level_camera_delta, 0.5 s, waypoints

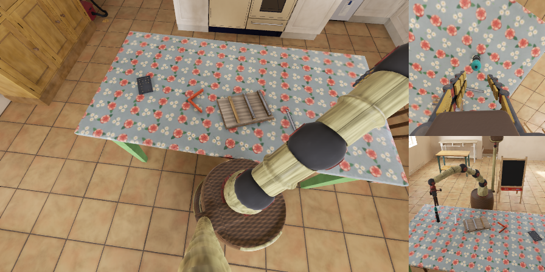R 745 583 502, 1 100 0, 38 0 -93, 56. Base. Camera 1632, 0 91 40, 100 0 0

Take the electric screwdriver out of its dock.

R521507508499517499500 B500500500
